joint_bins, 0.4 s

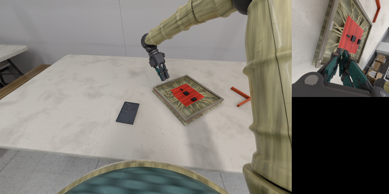R joints 131 0 35 83 -39 -96 -86, 723 -47 872, -36 -50 -79, -64 -48 60, 6. Torso joints 412. Base. Head 6 44. Camera 131 9 1264, 71 8 -70, 11 -99 0

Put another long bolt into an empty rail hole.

125 123 110 108 139 125 164 1 128 128 128 128 128 128
